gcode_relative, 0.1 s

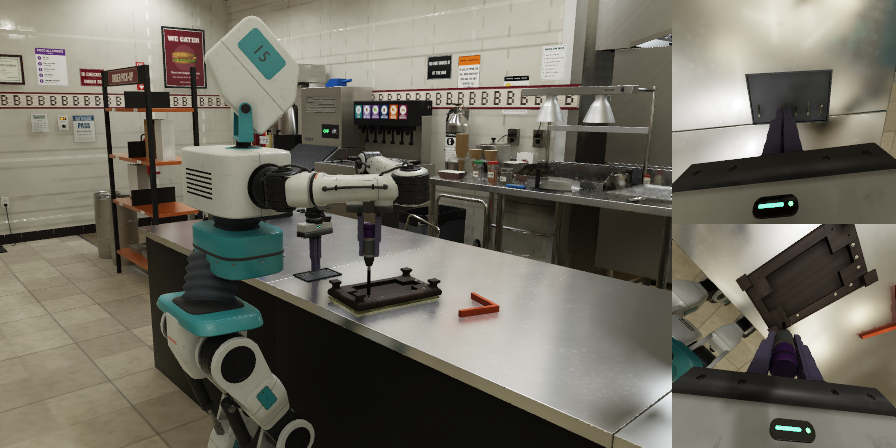R 360 -200 178, 0 0 -100, 70 -71 0, 33. L 450 204 24, 1 -1 -100, -100 -8 -1, 2. Base. Camera -669 -1424 588, 58 79 -20, 80 -60 0

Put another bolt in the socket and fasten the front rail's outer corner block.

T1 G91 G1 X0.6 Y0.3 Z-2.0 A0.0 B0.0 C0.0 S0.3
T2 G91 G1 X2.4 Y-9.7 Z7.3 A-2.1 B-1.7 C0.7 S0.0
